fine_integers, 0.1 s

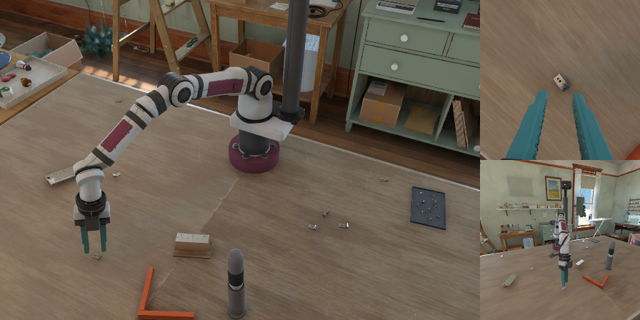R 557 -192 810, 17 -7 -98, -65 74 -17, 30. Camera 989 457 1718, -66 -34 -67, -45 89 -1
55704,-19173,81047,-10634,28061,-1927,3000

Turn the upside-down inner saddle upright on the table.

55696,-19215,80984,-15332,26994,-2590,3000
